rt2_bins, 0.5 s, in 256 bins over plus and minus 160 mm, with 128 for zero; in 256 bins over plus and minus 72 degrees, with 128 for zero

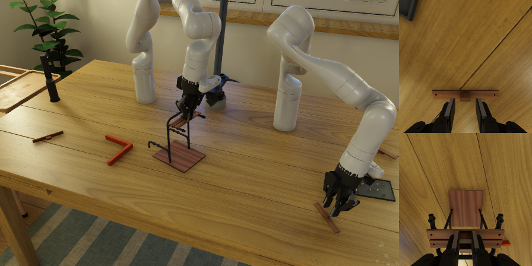R 426 50 211, -6 -18 -98, 95 -30 0, 17. L 522 546 50, 12 -17 -98, 80 60 0, 32. Camera 1344 449 814, -77 -30 -57, -36 93 -1

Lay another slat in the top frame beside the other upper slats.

0 128 128 128 128 128 128 255 130 126 114 128 128 128 160
